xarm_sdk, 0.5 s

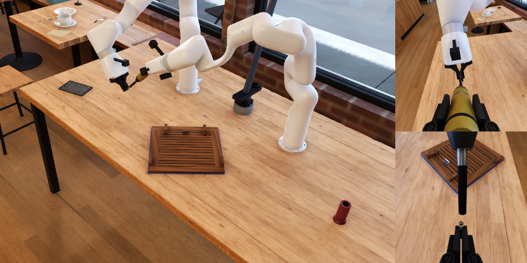R 464 -358 168, -5 65 -76, 100 8 0, 2. L 450 -204 306, 3 -83 -55, -99 4 -12, 33. Camera 1456 942 1137, -61 -52 -60, -68 73 6
right.set_servo_cartesian([463.6, -357.6, 168.1, 179.7, -40.5, 94.9])
right.set_gripper_position(19)
left.set_servo_cartesian([450.4, -203.8, 306.3, -168.1, -55.8, -102.0])
left.set_gripper_position(317)

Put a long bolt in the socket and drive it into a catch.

right.set_servo_cartesian([468.7, -355.2, 170.4, 187.6, -40.8, 96.2])
right.set_gripper_position(0)
left.set_servo_cartesian([450.5, -203.8, 307.3, -168.0, -56.0, -102.1])
left.set_gripper_position(0)
